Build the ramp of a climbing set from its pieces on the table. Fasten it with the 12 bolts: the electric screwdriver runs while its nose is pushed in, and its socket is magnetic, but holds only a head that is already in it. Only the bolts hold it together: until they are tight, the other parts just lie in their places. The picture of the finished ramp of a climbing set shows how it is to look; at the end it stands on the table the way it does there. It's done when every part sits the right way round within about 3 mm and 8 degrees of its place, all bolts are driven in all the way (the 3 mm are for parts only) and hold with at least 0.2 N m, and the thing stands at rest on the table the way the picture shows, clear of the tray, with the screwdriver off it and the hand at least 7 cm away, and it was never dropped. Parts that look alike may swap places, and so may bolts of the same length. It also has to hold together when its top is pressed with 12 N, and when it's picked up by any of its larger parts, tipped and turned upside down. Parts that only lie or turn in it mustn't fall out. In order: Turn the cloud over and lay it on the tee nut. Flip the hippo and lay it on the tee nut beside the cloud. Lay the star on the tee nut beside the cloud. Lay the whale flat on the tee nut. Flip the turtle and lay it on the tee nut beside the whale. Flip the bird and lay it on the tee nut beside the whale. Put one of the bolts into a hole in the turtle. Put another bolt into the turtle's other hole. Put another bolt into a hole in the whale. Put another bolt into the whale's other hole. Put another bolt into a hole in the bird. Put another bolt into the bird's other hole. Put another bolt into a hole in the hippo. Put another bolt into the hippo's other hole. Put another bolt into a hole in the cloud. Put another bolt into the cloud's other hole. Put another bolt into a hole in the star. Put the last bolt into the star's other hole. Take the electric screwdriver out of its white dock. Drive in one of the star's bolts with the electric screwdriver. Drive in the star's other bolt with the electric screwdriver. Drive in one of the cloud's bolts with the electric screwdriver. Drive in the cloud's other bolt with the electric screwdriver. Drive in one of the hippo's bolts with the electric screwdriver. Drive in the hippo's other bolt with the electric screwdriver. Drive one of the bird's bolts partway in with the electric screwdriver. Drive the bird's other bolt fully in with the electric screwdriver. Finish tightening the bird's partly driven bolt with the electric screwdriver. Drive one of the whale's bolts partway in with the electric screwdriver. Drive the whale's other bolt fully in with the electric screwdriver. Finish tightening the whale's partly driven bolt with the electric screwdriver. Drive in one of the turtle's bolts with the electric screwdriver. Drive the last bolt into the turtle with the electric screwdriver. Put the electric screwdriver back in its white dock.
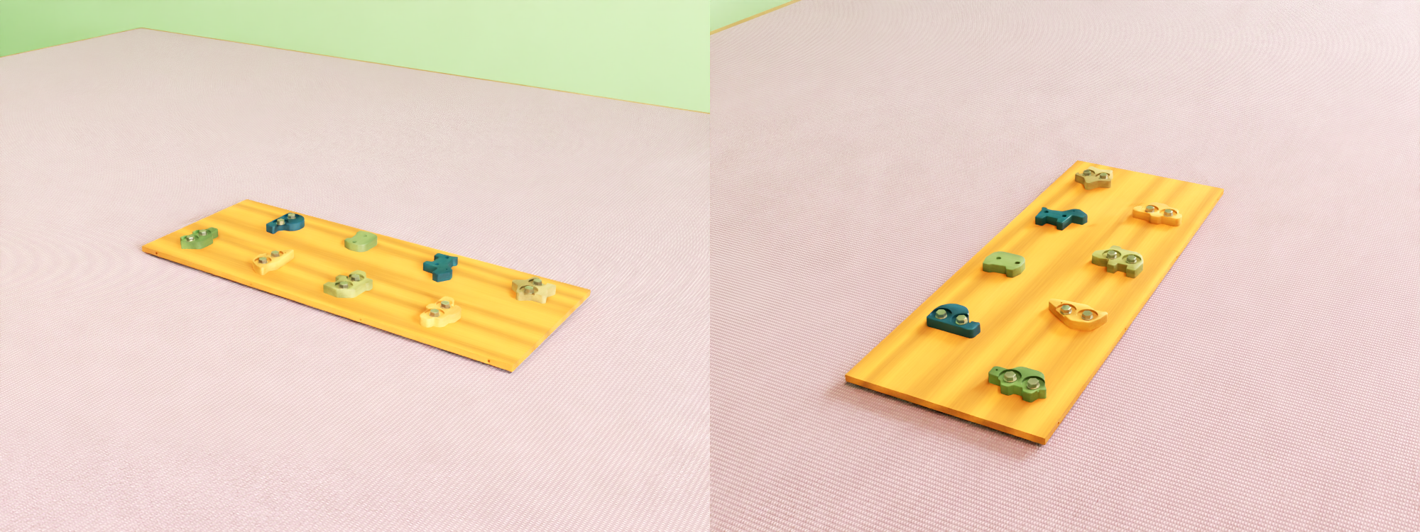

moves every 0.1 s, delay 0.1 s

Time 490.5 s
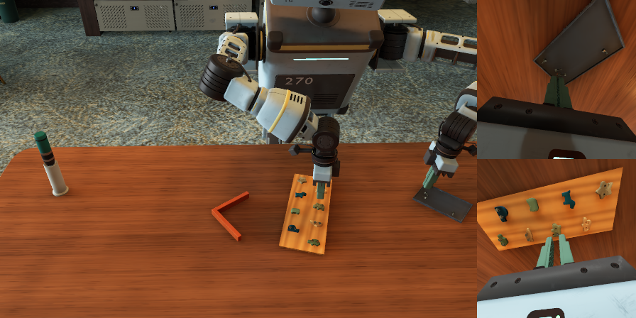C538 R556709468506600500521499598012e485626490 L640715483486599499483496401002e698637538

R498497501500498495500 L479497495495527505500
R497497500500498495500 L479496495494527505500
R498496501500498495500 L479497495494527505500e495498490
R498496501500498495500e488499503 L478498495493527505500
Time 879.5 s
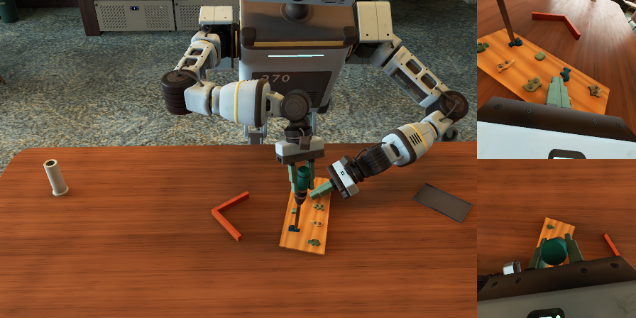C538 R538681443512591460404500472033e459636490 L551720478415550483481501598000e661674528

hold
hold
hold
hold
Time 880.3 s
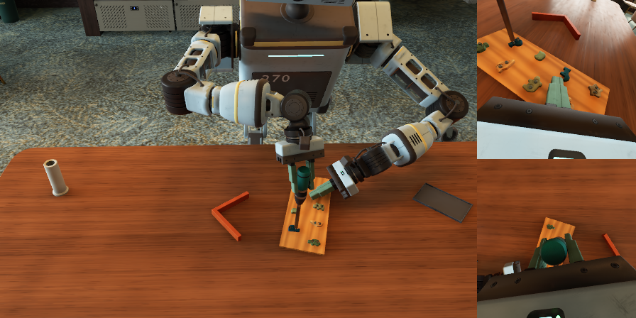C538 R538681443512591460404500472033e459636490 L551720478415550483481501598000e661674528

hold
hold
hold
hold
hold
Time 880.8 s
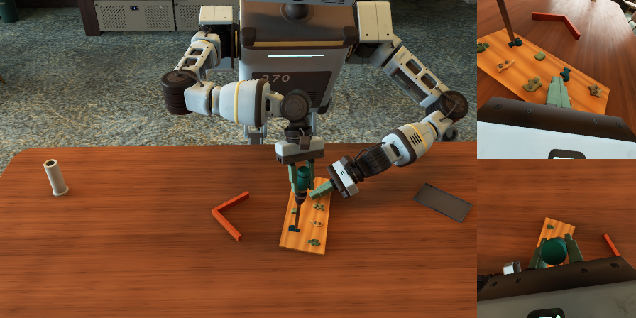C538 R538681443512591460404500472033e459636490 L551720478415550483481501598000e661674528

hold
hold
hold
hold
hold
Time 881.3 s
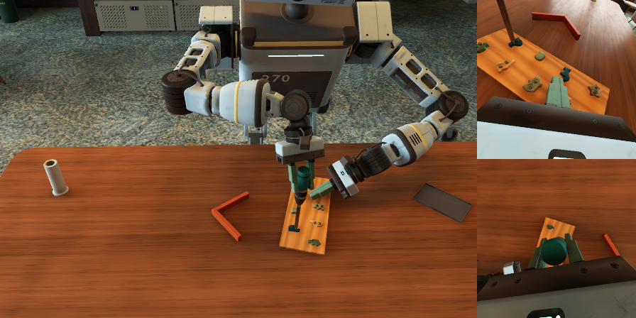C538 R538681443512591460404500472033e459636490 L551720478415550483481501598000e661674528

hold
hold
hold
hold
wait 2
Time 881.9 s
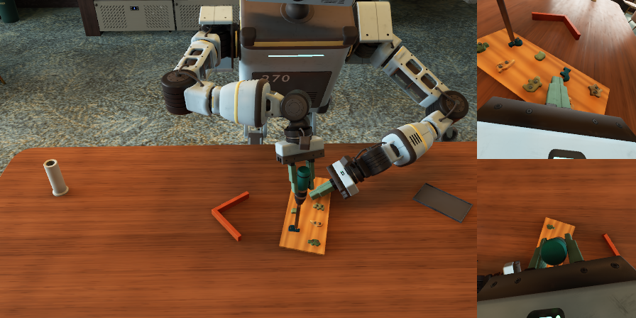C538 R538681443512591460404500472033e459636490 L551720478415550483481501598000e661674528

hold
hold
hold
hold
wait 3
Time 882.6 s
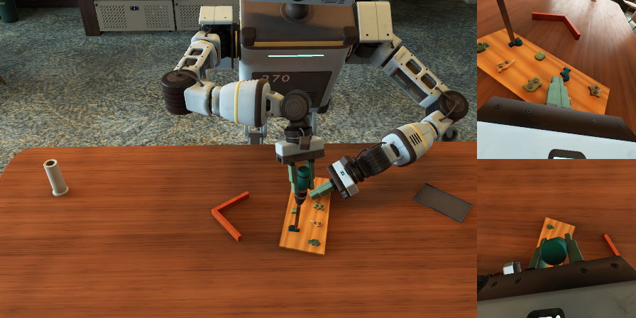C538 R538681443512591460404500472033e459636490 L551720478415550483481501598000e661674528

hold
R500501498
hold
R500502499
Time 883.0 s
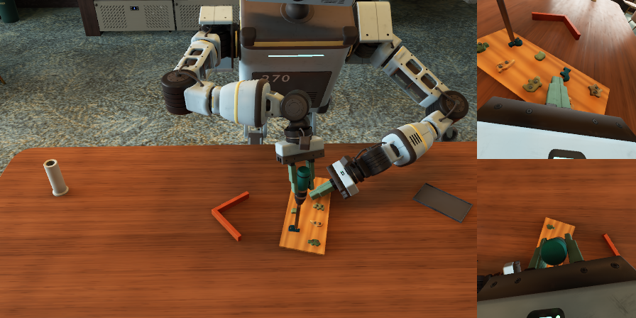C538 R537681443512591460404500472033e459636490 L551720478415550483481501598000e661674528

hold
R500501499
hold
hold
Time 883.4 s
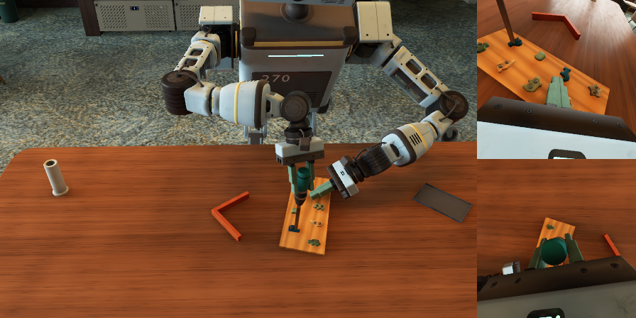C538 R538681443512591460404500472033e459636490 L551720478415550483481501598000e661674528

hold
hold
hold
hold
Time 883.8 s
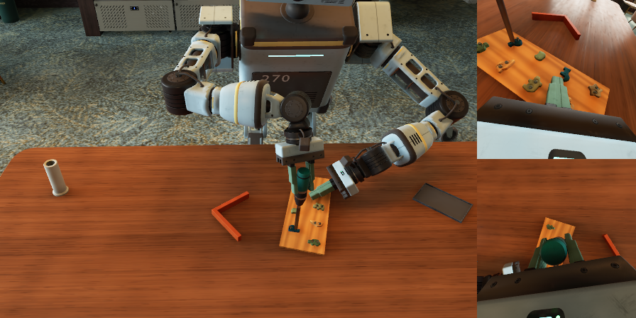C538 R537681442512591460404500472033e459636490 L551720478415550483481501598000e661674528

hold
hold
hold
hold
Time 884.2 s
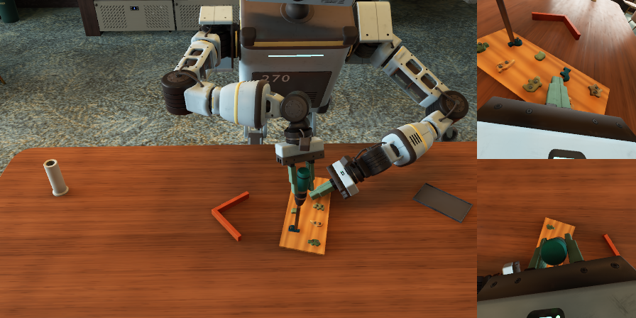C538 R537681443512591460404500472033e459636490 L551720478415550483481501598000e661674528

hold
R500500499
R500499499
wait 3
R500501500
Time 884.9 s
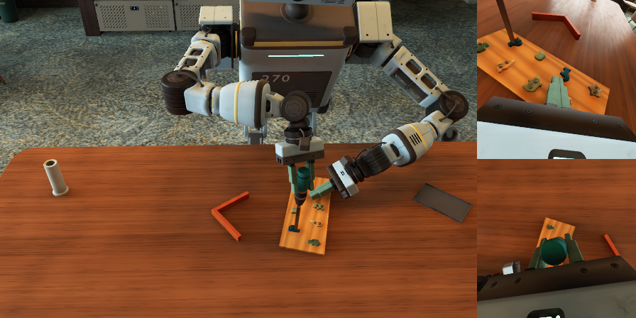C538 R537681443512591460404500472033e459636490 L551720478415550483481501598000e661674528

hold
hold
hold
hold
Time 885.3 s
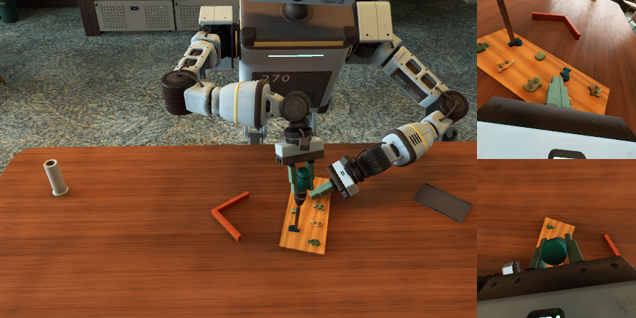C538 R537681443512591460404500472033e458636490 L551720478415550483481501598000e661674528

hold
hold
hold
hold
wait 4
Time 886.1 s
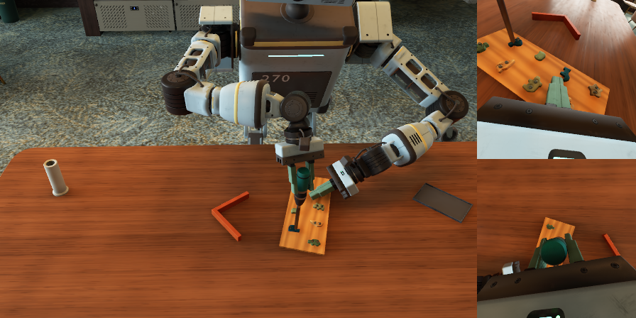C538 R537681443512591460404500472033e458636490 L551720478415550483481501598000e661674528

hold
hold
hold
hold
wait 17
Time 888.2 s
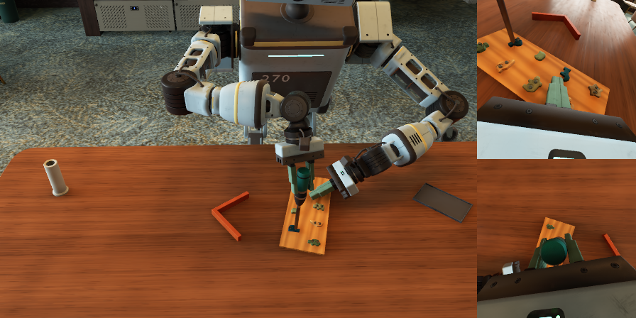C538 R537681443512591460404500472033e459636490 L551720478415550483481501598000e661674528

hold
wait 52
R500502499
R500504499
R500506499
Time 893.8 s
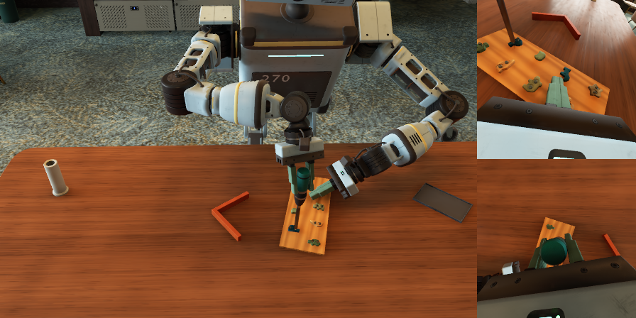C538 R537682443511591460404500472033e459636490 L551720478415550483481501598000e661674528

R500507499
hold
hold
hold
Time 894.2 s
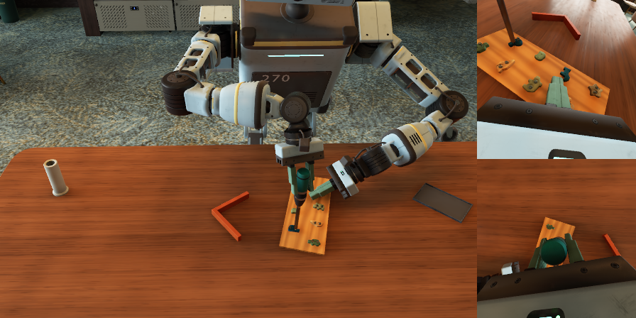C538 R537682443511591460404500472033e459637490 L551720478415550483481501598000e661674528

hold
hold
R500506499
hold
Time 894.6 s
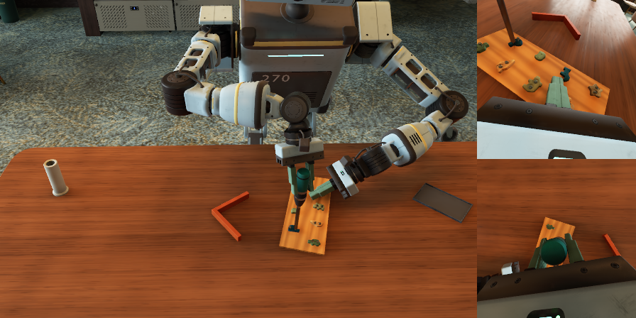C538 R537682443511591460404500472033e459637490 L551720478415550483481501598000e661674528

hold
hold
hold
hold
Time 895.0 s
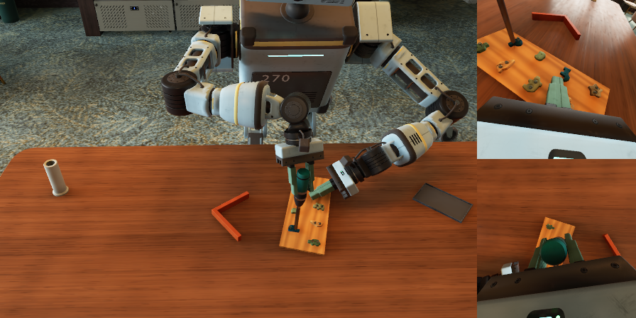C538 R537682443511591460404500472033e458637490 L551720478415550483481501598000e661674528

hold
hold
hold
hold
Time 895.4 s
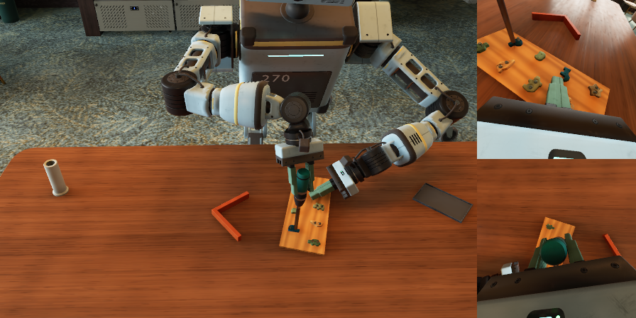C538 R537682443511591460404500472033e458637490 L551720478415550483481501598000e661674528

hold
hold
R500505499
hold
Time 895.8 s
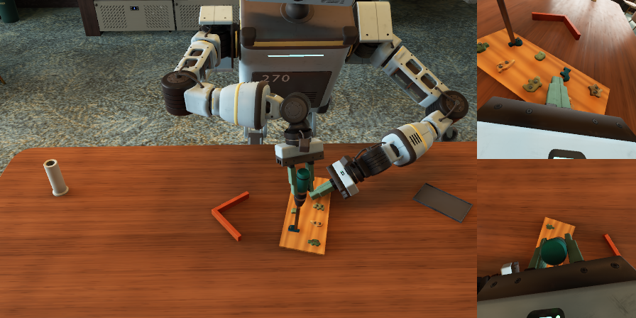C538 R537683443511591460404500472033e458637490 L551720478415550483481501598000e661674528

R500506499
hold
hold
hold
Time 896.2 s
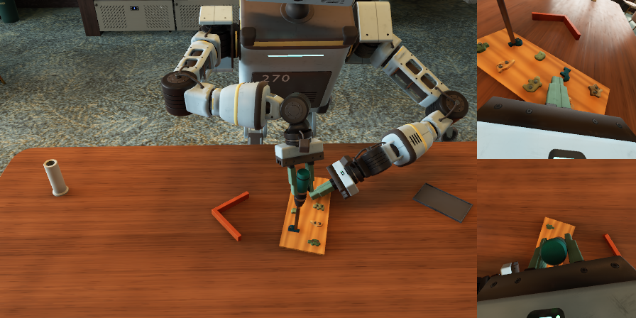C538 R537683443511591460404500472033e458637490 L551720478415550483481501598000e661674528

R500504499
R500502499
R500498499
R500494499
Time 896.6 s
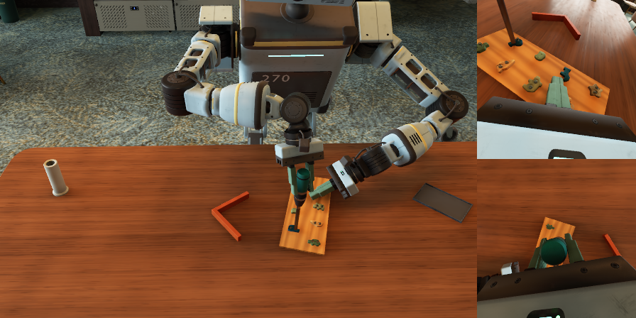C538 R537682443511591460404500472033e458637490 L551720478415550483481501598000e661674528

R498490500
R496487500
R493492501
R492498501
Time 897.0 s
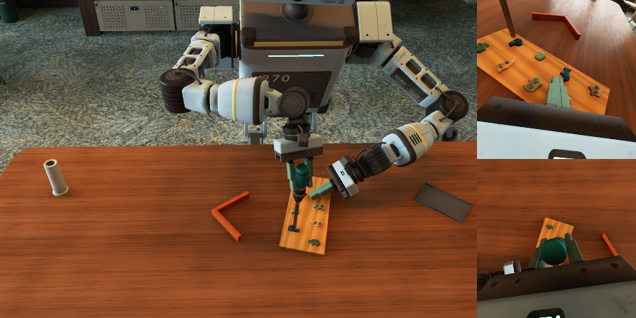C538 R536678443512591460404500472033e458635490 L551720478415550483481501598000e661674528

R494501500
hold
hold
hold
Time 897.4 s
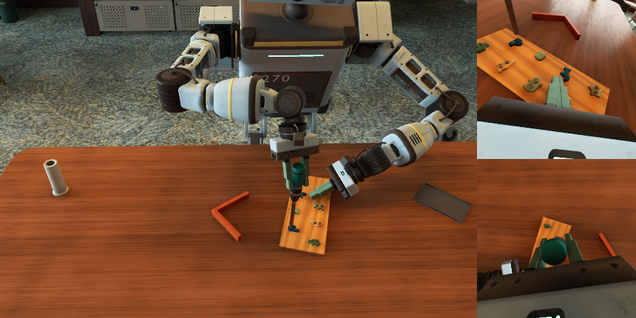C538 R534678443512591460404500472033e455635491 L551720478415550483481501598000e661674528

hold
hold
hold
hold
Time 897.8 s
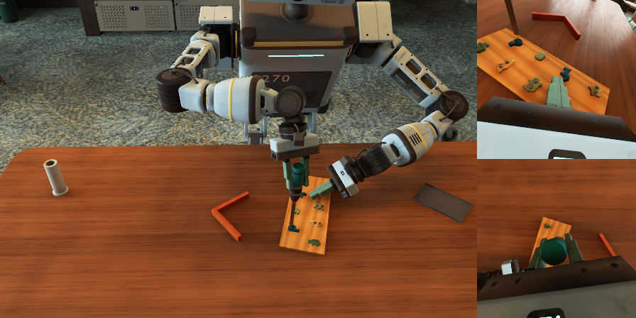C538 R534679443512591460404500472033e455635491 L551720478415550483481501598000e661674528

hold
hold
hold
hold
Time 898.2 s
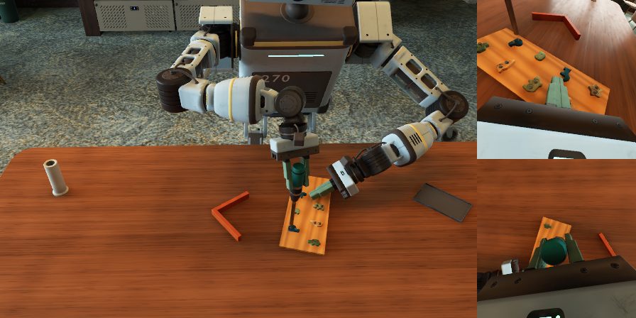C538 R534679443512591460404500472033e455635491 L551720478415550483481501598000e661674528

hold
hold
hold
hold
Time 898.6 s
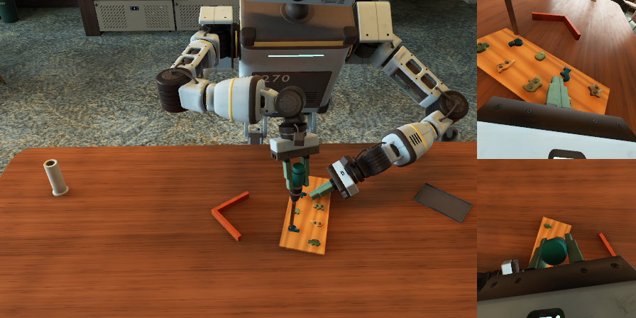C538 R534679443512591460404500472033e455635491 L551720478415550483481501598000e661674528

hold
hold
hold
hold
hold
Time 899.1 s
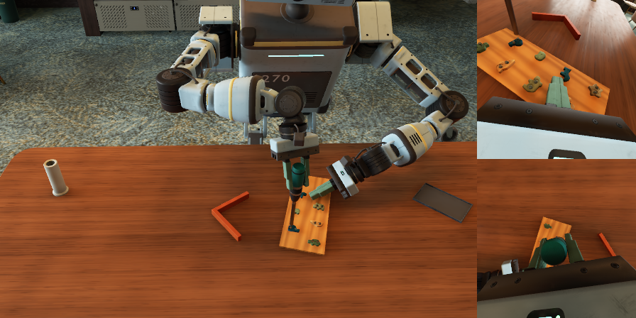C538 R534679443512591460404500472033e455635491 L551720478415550483481501598000e661674528

hold
hold
hold
hold
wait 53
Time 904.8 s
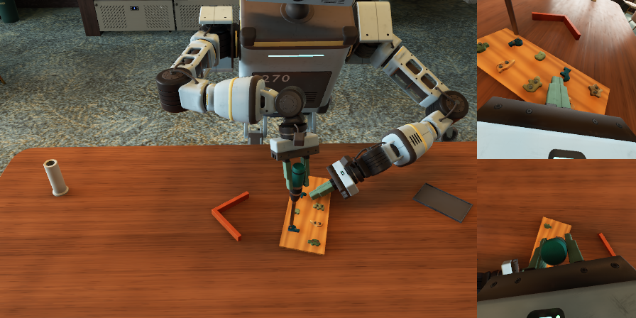C538 R534679443512591460404500472033e455635491 L551720478415550483481501598000e661674528

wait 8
R500502499
R500505499
R499506500
R500505500
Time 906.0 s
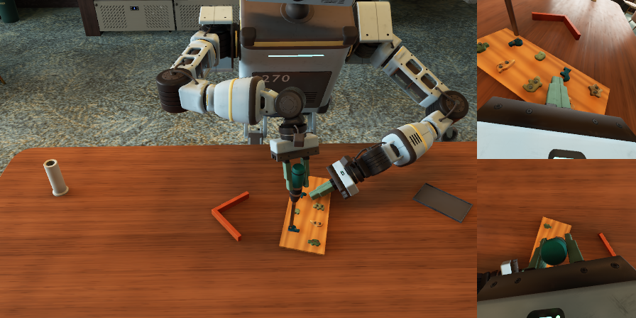C538 R534680443512591460404500472033e455635491 L551720478415550483481501598000e661674528

R500504500
hold
R500502499
hold
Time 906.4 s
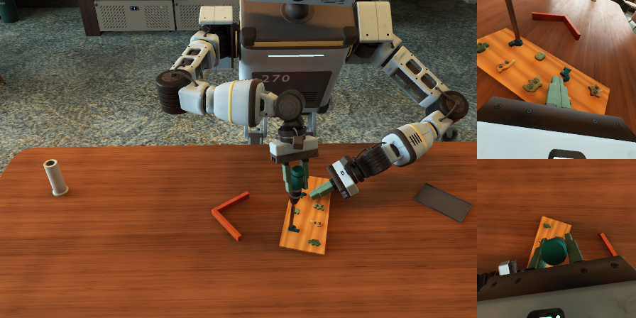C538 R534681444512591460404500472033e455636491 L551720478415550483481501598000e661674528

hold
hold
hold
hold
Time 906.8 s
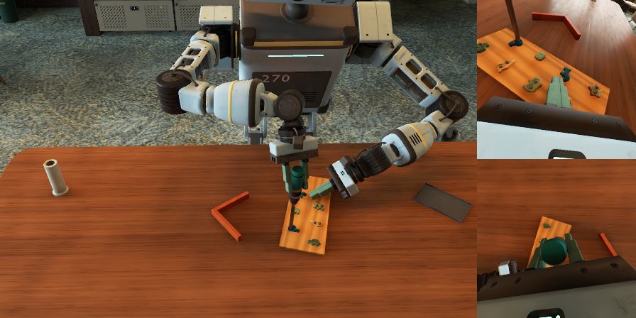C538 R534681444512591460404500472033e455636491 L551720478415550483481501598000e661674528

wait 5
R500503499
hold
R500504499
hold
R500504499
hold
R500505498
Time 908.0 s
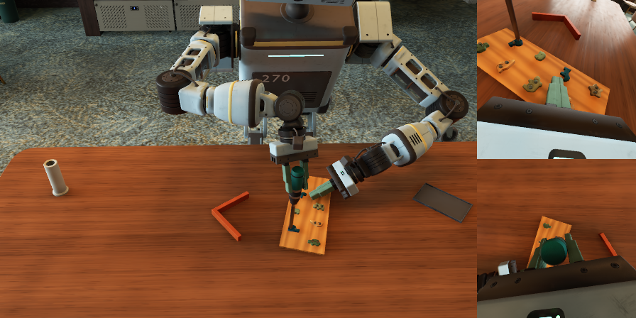C538 R534682444512591460404500472033e455636491 L551720478415550483481501598000e661674528

hold
hold
R500503499
R500504499
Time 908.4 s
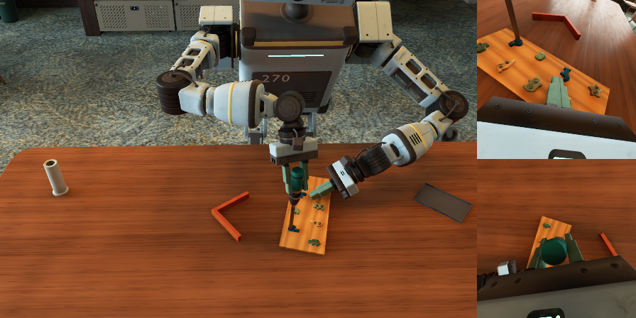C538 R534682444512591460404500472033e455637491 L551720478415550483481501598000e661674528

hold
hold
R500504499
hold
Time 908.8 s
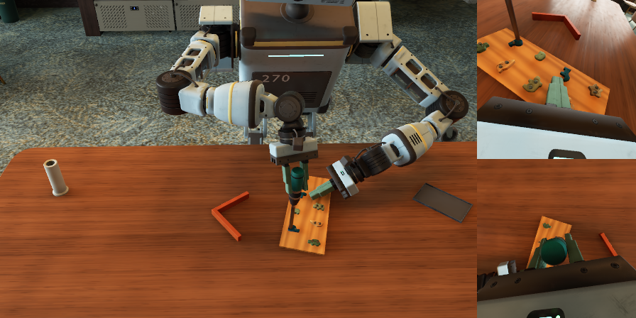C538 R534682444512591460404500472033e455637491 L551720478415550483481501598000e661674528

hold
hold
hold
Re501507500
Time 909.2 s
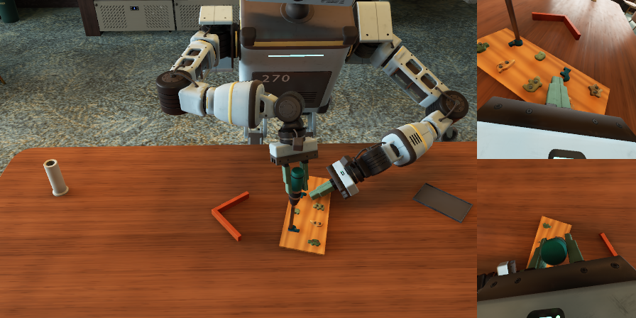C538 R534682444512591460404500472033e455637491 L551720478415550483481501598000e661674528

R500504499
hold
hold
R500505499
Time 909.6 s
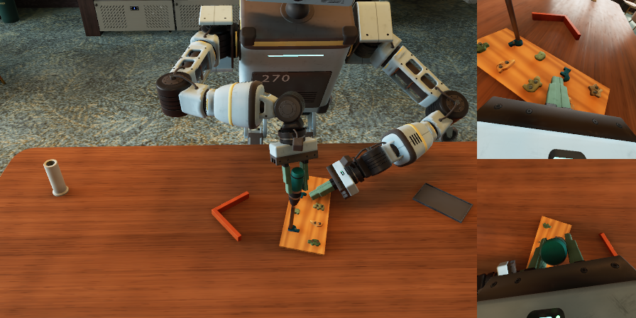C538 R534682444512591460404500472033e455638491 L551720478415550483481501598000e661674528

hold
hold
hold
hold
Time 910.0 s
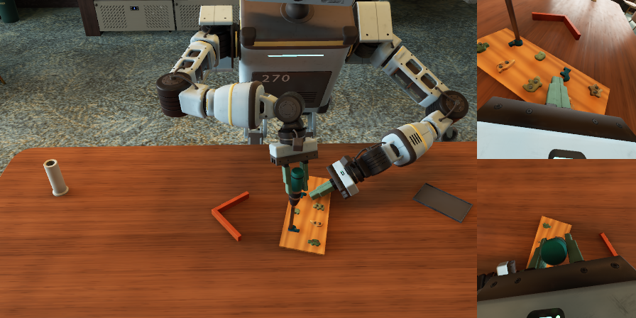C538 R534683444512591460404500472033e455638491 L551720478415550483481501598000e661674528

R500505499
hold
hold
hold
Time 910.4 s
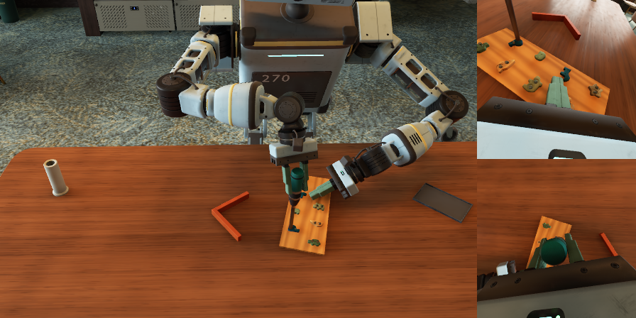C538 R534683444512591459404500472033e455639491 L551720478415550483481501598000e661674528

R500505499
hold
hold
hold
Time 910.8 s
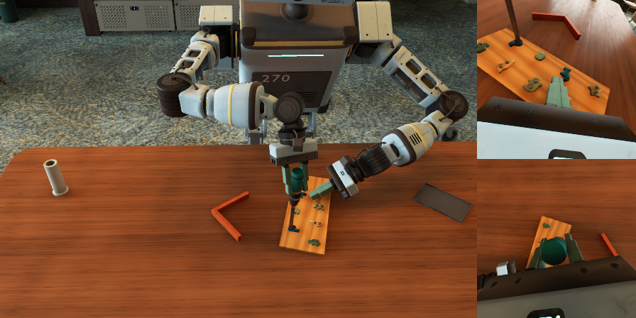C538 R534683444512591459404500472033e455639491 L551720478415550483481501598000e661674528

hold
R500505499
hold
hold
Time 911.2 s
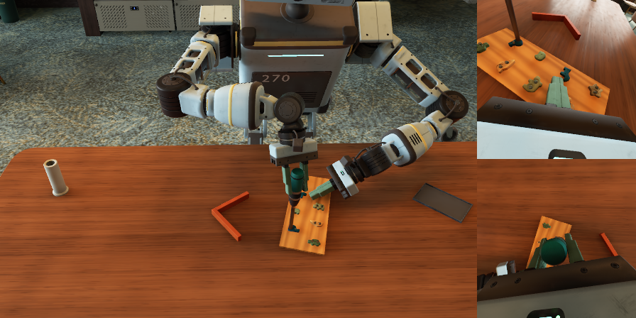C538 R534683444512591459404500472033e455639491 L551720478415550483481501598000e661674528

hold
hold
R500505499
hold
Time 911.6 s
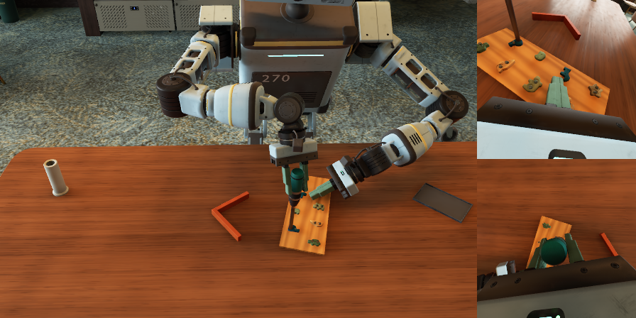C538 R534683444512591459404500472033e455639491 L551720478415550483481501598000e661674528

hold
R500505498
hold
hold
